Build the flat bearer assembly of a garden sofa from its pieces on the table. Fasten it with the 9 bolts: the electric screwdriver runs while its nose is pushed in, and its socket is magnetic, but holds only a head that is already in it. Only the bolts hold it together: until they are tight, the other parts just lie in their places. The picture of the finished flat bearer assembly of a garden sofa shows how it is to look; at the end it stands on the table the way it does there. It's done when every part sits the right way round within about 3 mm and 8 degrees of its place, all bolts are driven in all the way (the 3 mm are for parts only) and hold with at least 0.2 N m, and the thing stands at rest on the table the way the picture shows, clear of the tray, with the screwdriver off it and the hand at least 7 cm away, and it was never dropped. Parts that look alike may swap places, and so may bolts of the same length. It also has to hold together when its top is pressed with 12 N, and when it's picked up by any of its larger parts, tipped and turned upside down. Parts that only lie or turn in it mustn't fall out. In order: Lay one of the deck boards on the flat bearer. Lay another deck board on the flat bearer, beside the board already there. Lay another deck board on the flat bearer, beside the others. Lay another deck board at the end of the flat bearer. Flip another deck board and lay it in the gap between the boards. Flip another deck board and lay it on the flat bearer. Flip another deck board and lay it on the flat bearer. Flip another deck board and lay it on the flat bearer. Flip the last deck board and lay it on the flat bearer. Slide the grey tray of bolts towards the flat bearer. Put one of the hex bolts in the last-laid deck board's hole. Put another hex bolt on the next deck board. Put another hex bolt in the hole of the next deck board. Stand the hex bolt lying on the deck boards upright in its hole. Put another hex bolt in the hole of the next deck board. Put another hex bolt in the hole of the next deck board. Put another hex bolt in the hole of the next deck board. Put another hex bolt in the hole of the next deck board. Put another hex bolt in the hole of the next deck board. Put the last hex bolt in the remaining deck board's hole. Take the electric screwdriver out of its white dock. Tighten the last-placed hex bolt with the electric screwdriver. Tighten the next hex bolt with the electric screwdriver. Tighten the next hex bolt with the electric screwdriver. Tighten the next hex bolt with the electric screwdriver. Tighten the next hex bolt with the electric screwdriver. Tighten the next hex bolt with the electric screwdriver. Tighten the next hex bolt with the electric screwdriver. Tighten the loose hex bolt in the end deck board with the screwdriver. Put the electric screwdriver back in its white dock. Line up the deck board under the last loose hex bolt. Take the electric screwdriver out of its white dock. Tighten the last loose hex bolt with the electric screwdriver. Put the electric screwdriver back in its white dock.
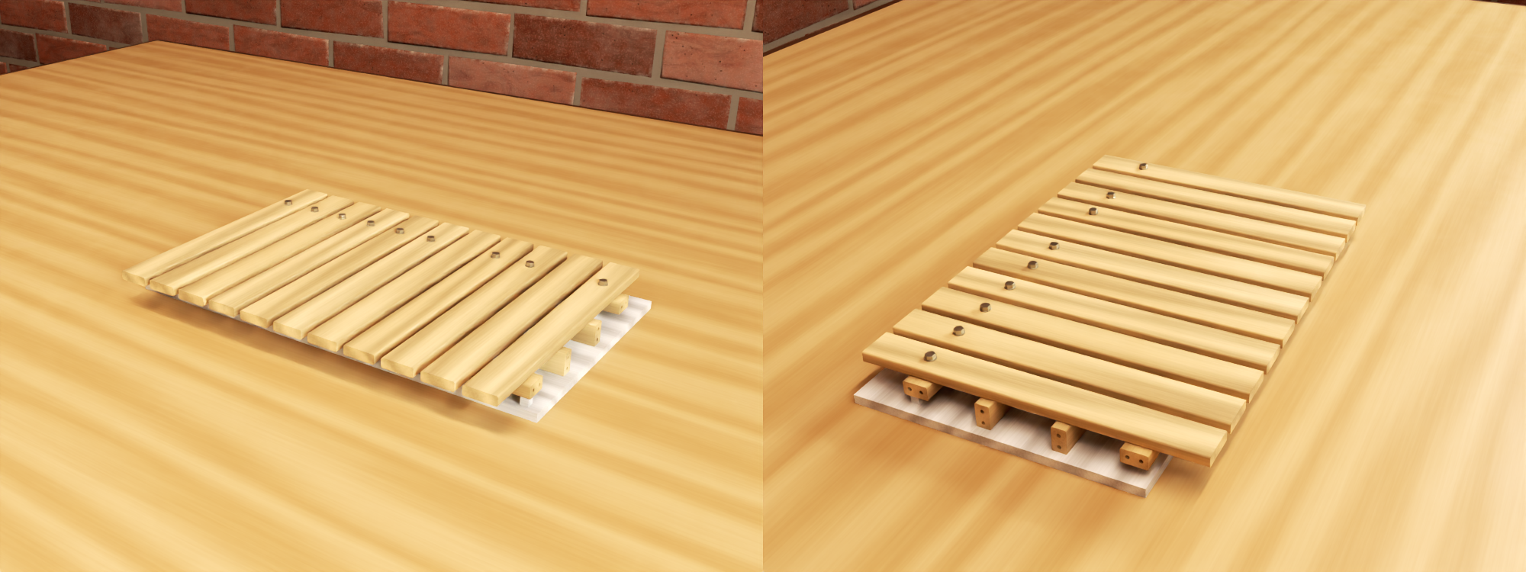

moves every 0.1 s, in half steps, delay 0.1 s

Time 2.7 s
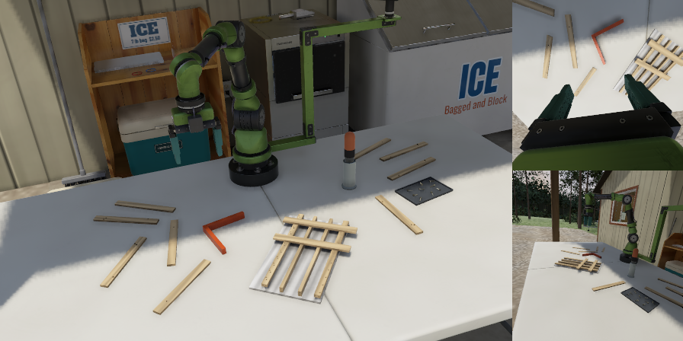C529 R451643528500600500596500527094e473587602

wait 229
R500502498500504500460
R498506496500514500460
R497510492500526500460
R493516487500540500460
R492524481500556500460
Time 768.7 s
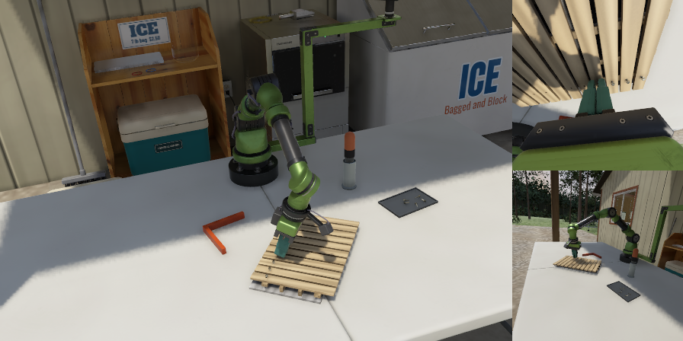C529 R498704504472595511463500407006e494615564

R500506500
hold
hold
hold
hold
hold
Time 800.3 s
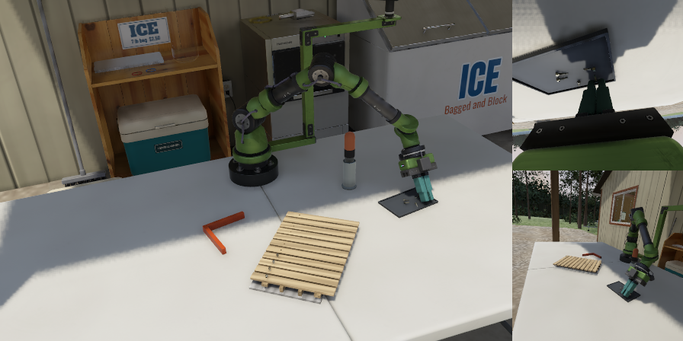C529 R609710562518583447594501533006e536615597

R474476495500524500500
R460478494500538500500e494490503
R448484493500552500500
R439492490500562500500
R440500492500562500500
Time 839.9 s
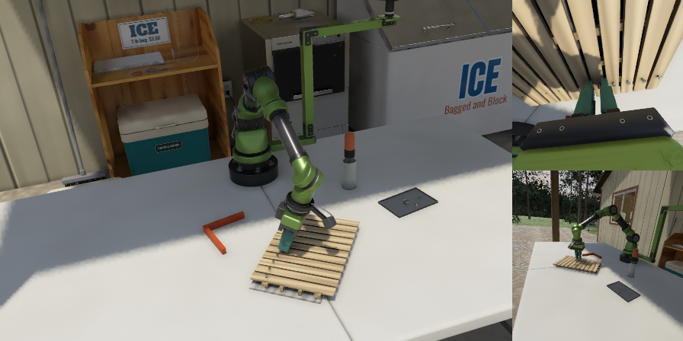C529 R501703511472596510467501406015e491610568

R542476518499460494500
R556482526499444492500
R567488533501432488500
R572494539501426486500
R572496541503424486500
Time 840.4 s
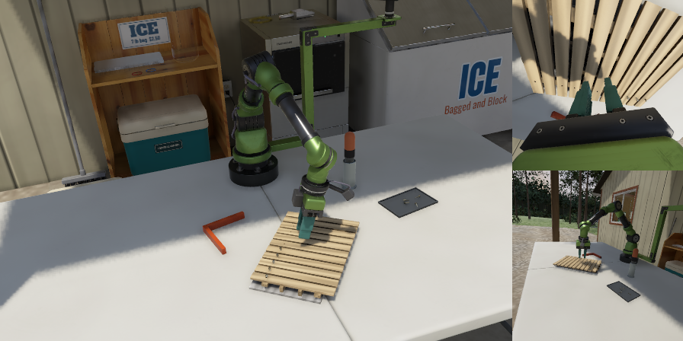C529 R517699519480598496521501402026e492602576

R572496539505424488500e491486513
R574496540507424489500
R574496542509424489500
R574498544511424491500
R574500544511424493500
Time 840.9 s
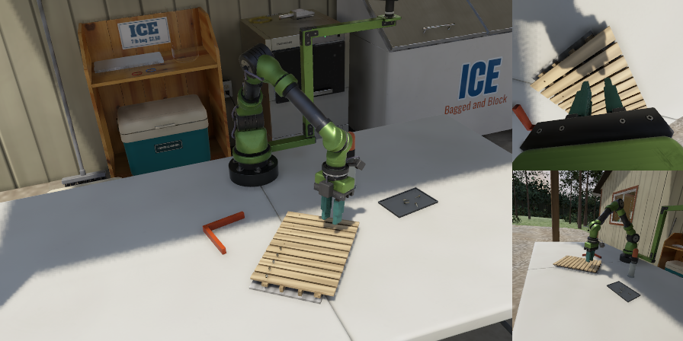C529 R537698530494600494581501442026e491600578

R576500546513424493500
R576500546513424495500
R572504543512424497500e521528474
R570506543514424499500
R570508543514424501500
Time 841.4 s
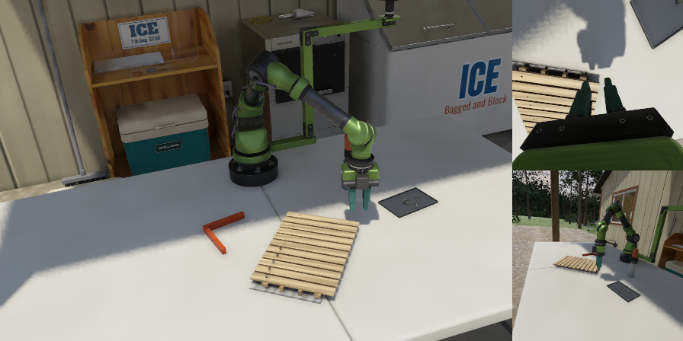C529 R557699542498600504599501511026e497606573

R572510545512424503500
R570510545512424505500
R568510545511424507500
R566510543509424507500
R566512541509424509500
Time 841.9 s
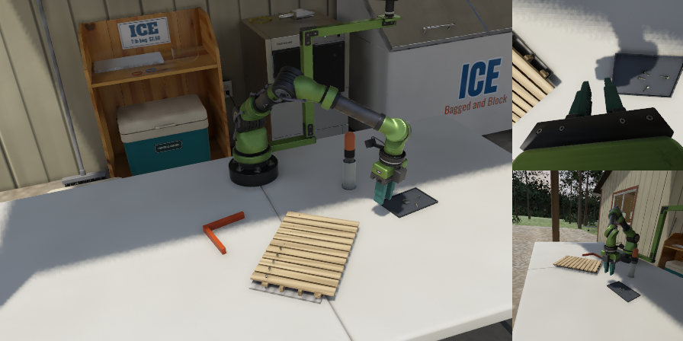C529 R575701554488599510572502569026e511615571

R568514539507422511500
R568514539505422511500e583552532
R564514541503424512500
R562516540501426512500
R559516534501432510500
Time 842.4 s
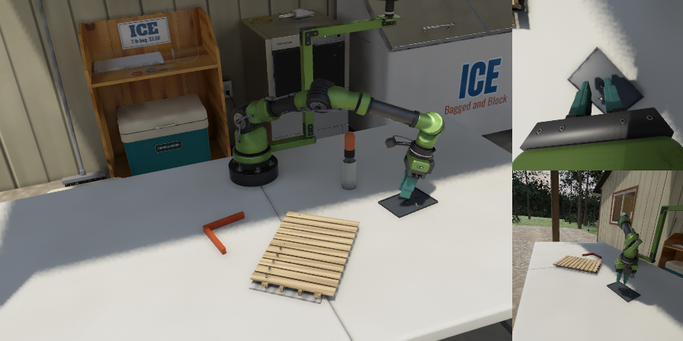C529 R593705565472596501507501600026e533629579

R550514525499444508500
R536510518499460506500
R525506513500474504500
R512502505500488502500
hold
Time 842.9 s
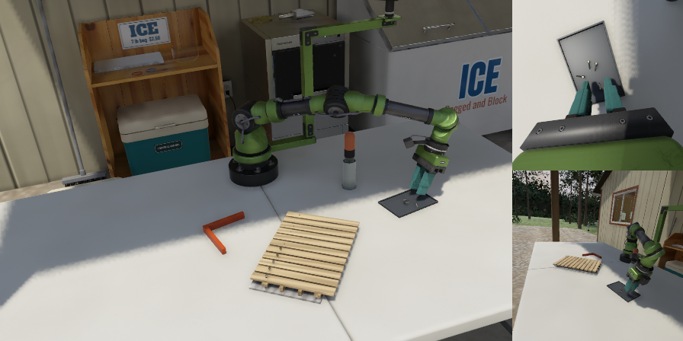C529 R603707571467594489467500595026e547639592

hold
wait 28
R500500500500500500485
R500502500
R500504502
R500506502
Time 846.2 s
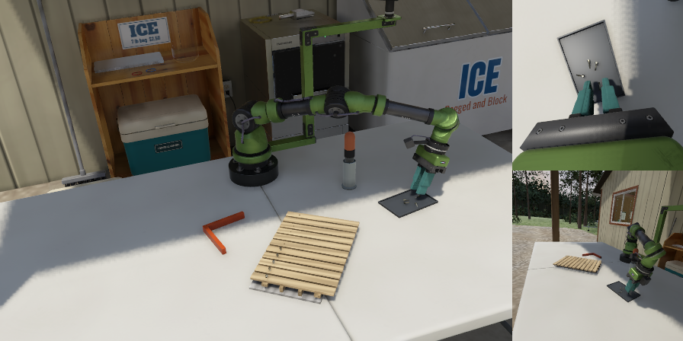C529 R603708571467594489467500595011e547640592

R500508500
R502508500
R502508502
R500510502500502500500
R498510502
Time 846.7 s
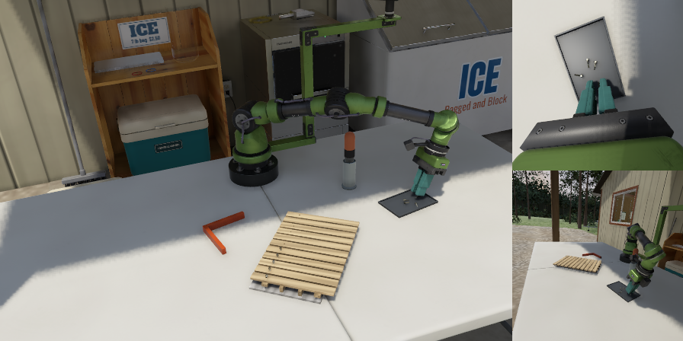C529 R604710571468594489468500595011e547641592

R498510500
R500510500
R500510500
R500506500
hold
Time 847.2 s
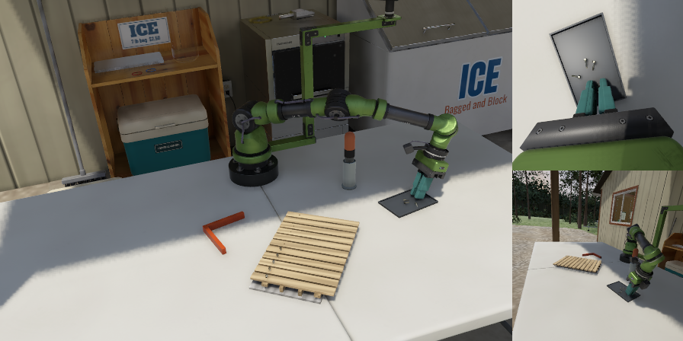C529 R603712571467594489468500595011e547642592

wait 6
R500500500500500500497
R500500500500500500506
hold
R500500500500500500506
R500500500500500500506
hold
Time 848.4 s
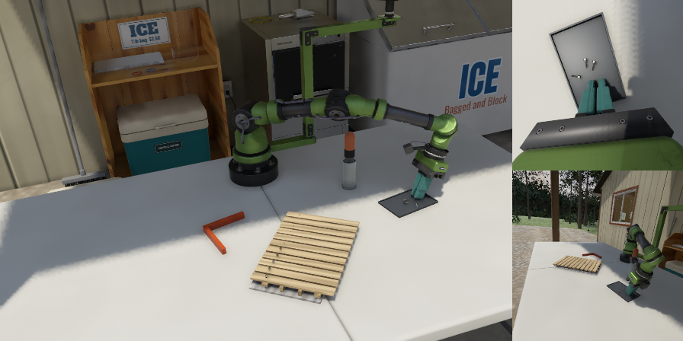C529 R603712571467594489468500595007e547642592

hold
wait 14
R500494500
R500488500500502500500
R498482500500510500500
R494478499500522500500
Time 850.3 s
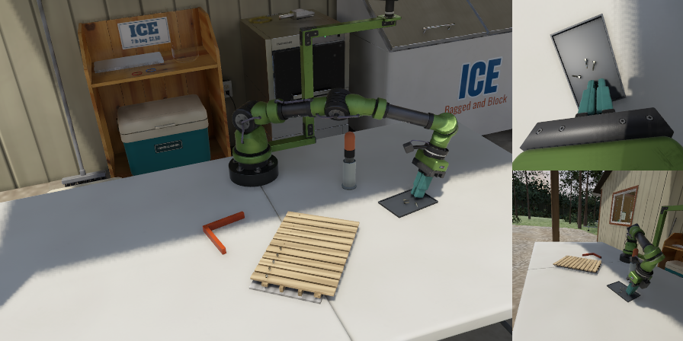C529 R603711571467594489470500595007e547641592

R490478499500538500500
R486482497500552500500
R482488496500566500500
R482492496500574500500e483502468
R482494498500576502500
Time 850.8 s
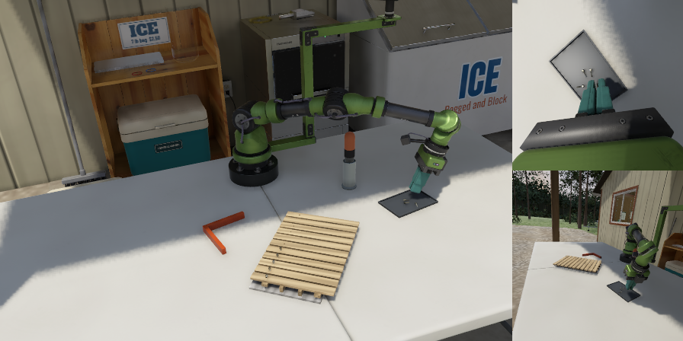C529 R600706570466594505516501599007e544640587

R484496496502578500500
R486496497502578500500
R486496495500578500500
R486496495500578500500
R486496495500578500500
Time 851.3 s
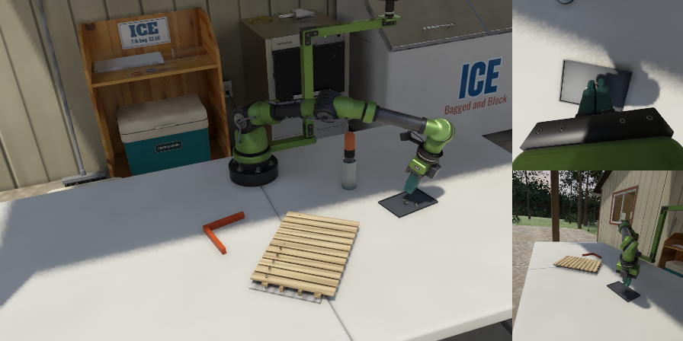C529 R596705569478594527579501562007e534634577

R487500493500578500500e442470460
R487502491500580500500
R487502489500580500500
R487502489500578500500
R487502489500578500500
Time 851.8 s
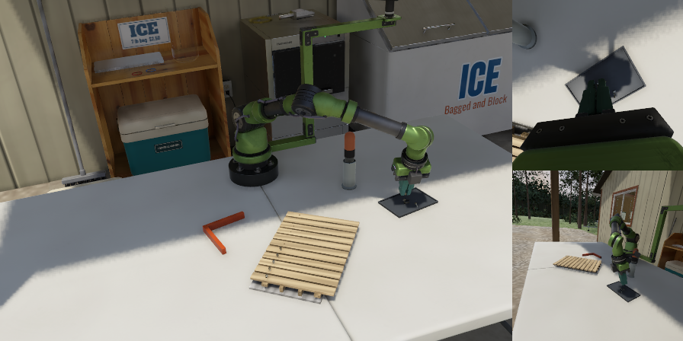C529 R592705567502594534600500492007e519625569

R487502487500578500500e450464495
R487504485500578500500
R487506485500578500500
R487510487500570500500
R489514487500558500500
